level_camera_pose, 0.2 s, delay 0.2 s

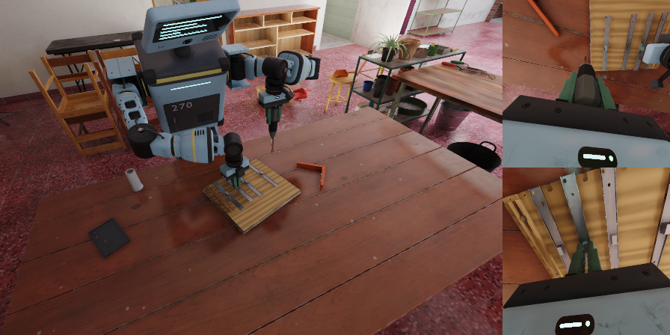R -81 719 714, 0 100 1, 76 0 65, 7. L 77 501 866, 1 100 0, -91 0 -41, 34. Base. Camera 766, -2 66 75, 100 3 0
R480680429500600501576500565007 L519625466501600500409500459034 B500500500

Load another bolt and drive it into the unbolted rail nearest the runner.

R480683428500600500576500564000 L519625467501600500409500459000
